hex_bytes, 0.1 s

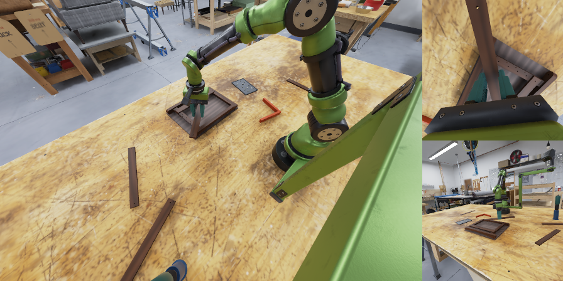R -58 446 462, 0 100 -1, -99 0 13, 28. Camera 536, 0 82 57, 100 0 0

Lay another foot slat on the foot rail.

7328178077FC80297BC0A
